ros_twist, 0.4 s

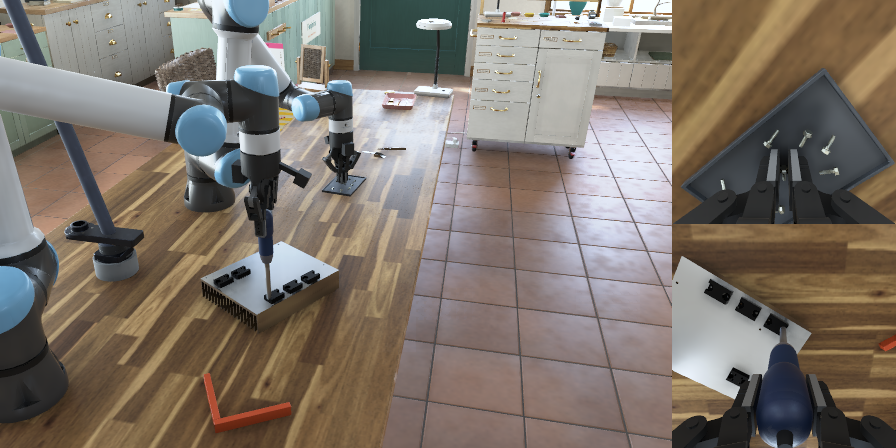R 424 -107 237, 0 -2 -100, 0 -100 2, 34. L 418 641 29, 4 -3 -100, 76 65 1, 6. Camera 802 -1122 781, -20 87 -46, 97 22 0

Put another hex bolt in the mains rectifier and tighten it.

right_twist: {linear: {x: -0.001, y: 0.000, z: -0.007}, angular: {x: 0.00, y: 0.00, z: 0.00}}
right_gripper: {position: 0.024}
left_twist: {linear: {x: 0.001, y: -0.019, z: 0.049}, angular: {x: -0.01, y: 0.03, z: 0.03}}
left_gripper: {position: 0.007}
